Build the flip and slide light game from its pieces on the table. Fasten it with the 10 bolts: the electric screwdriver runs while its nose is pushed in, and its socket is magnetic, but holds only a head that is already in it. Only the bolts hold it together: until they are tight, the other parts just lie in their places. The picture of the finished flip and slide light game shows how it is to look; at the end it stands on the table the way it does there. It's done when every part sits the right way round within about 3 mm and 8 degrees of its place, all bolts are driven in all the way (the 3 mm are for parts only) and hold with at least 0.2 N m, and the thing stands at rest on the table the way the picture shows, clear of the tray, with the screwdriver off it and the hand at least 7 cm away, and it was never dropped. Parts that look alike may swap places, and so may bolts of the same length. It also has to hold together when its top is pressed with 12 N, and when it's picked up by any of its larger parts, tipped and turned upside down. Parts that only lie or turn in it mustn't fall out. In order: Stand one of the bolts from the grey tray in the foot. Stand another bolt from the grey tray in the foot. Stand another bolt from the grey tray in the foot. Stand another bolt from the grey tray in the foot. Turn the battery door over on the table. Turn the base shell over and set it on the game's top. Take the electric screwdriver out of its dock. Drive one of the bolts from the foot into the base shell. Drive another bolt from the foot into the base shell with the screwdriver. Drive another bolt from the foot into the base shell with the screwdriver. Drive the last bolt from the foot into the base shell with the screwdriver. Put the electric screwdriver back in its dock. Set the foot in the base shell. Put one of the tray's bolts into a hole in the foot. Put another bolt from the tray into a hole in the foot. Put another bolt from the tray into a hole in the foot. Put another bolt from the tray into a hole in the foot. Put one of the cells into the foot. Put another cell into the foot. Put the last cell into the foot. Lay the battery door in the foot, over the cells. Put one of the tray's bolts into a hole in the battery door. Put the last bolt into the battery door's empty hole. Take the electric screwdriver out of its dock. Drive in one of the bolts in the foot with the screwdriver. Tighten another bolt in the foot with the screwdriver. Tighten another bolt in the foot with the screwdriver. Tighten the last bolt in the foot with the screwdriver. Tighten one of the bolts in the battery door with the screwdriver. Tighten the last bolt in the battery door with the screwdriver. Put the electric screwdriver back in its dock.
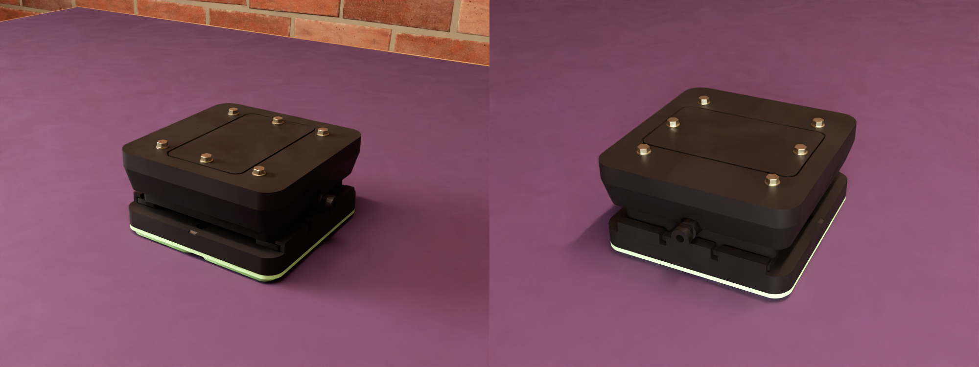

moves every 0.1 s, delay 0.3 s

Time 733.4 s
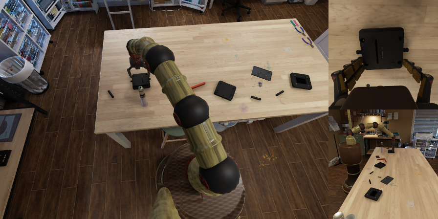C565 R452727426499600500401499485117e494601346

hold
hold
hold
hold
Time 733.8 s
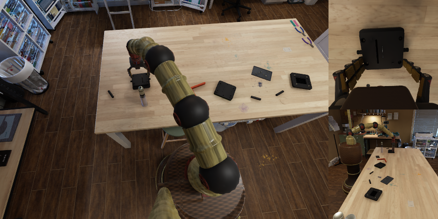C565 R451727426499600500401499485117e494601346

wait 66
R501498499
R502495499
R502491499
R502483499
R501476499
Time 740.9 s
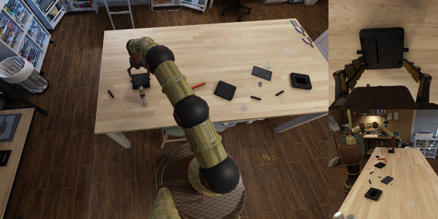C565 R451726426499600500401499485117e494601346

R501473499
R501474499
R501480499
R501486498
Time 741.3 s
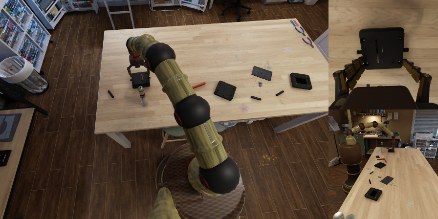C565 R452720426498600500401498485117e496596344

hold
hold
hold
hold
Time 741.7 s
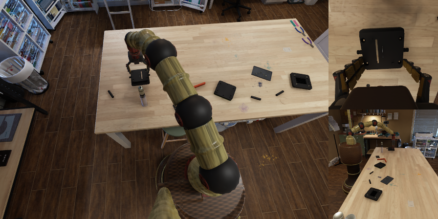C565 R452714426499600500401499485117e496592343

hold
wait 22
B500494500
B500484500
B500471500
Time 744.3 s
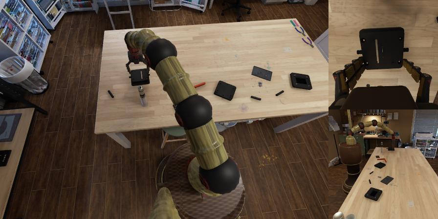C565 R452714426499600500401499485117e496592343

B500460500
R504496499 B501450501
B501442501
B500436500
